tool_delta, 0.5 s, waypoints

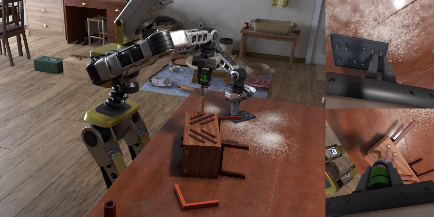R 196 580 1563, 0 100 -1, 86 0 -51, 37. L 396 839 1814, 0 100 0, -89 0 -45, 12. Base. Camera 885, 1 41 91, 100 -2 0

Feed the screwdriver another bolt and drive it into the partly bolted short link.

R500501506500501500463 L497501519500500500498
